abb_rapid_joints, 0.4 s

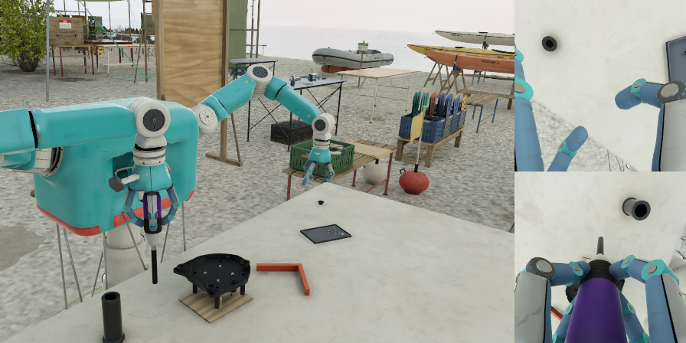R joints 100 67 -73 115 -70 92 108, 399 -209 287, 2 0 -100, -80 60 -1, 28, tips 0 -22 120, 20 0 119, 0 19 119, -21 0 120. L joints 34 115 -61 96 -66 62 -10, 299 644 133, 0 -1 -100, 100 0 0, 40, tips 0 27 111, 93 0 112, 0 -27 111, -96 0 108. Torso joints 400. Base. Camera 1049 -732 675, -57 76 -32, 79 61 5
T_ROB_R: MoveAbsJ [99.9,66.7,-72.9,115.2,-70.3,91.5,107.7], vmax, fine, tool0;
T_ROB_R: g_MoveTo 27.7;
T_ROB_R: Set_thumb [0.0,-21.9,120.1];
T_ROB_R: Set_index [20.4,0.0,119.3];
T_ROB_R: Set_middle [0.0,19.2,119.4];
T_ROB_R: Set_ring [-20.7,0.0,119.6];
T_ROB_L: MoveAbsJ [33.7,114.9,-61.4,95.8,-65.7,61.7,-10.3], vmax, fine, tool0;
T_ROB_L: g_MoveTo 40.2;
T_ROB_L: Set_thumb [0.0,27.0,111.0];
T_ROB_L: Set_index [92.6,0.0,111.7];
T_ROB_L: Set_middle [0.0,-26.5,111.1];
T_ROB_L: Set_ring [-96.4,0.0,108.2];
Set_torso [400.3];
Set_base [0.0,0.0,0.0];

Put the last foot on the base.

T_ROB_R: MoveAbsJ [100.0,66.7,-72.9,115.2,-70.3,91.6,107.7], vmax, fine, tool0;
T_ROB_R: g_MoveTo 12.8;
T_ROB_R: Set_thumb [-1.0,2.1,105.1];
T_ROB_R: Set_index [-13.6,-1.0,93.4];
T_ROB_R: Set_middle [-4.0,-11.8,97.3];
T_ROB_R: Set_ring [15.3,-1.0,92.6];
T_ROB_L: MoveAbsJ [29.9,107.9,-65.9,78.6,-61.0,59.3,-25.7], vmax, fine, tool0;
T_ROB_L: g_MoveTo 40.0;
T_ROB_L: Set_thumb [0.0,27.0,111.1];
T_ROB_L: Set_index [96.1,0.0,108.2];
T_ROB_L: Set_middle [0.0,-26.6,111.0];
T_ROB_L: Set_ring [-97.0,0.0,108.6];
